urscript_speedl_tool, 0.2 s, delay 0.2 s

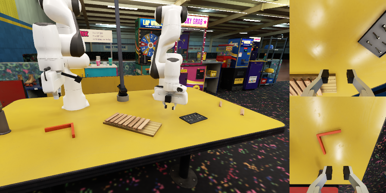R -379 187 597, 0 100 0, 30 0 -95, 22. L 154 323 808, -1 100 0, 89 0 -45, 36. Camera 401, 0 30 95, 100 -1 0

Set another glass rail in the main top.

speedl(in_tool([0.000, 0.000, 0.000, 0.00, 0.00, 0.00]), a=5) # right
rq_move(185) # right
speedl(in_tool([0.162, 0.164, -0.005, -0.01, 0.00, 0.06]), a=5) # left
rq_move(140) # left
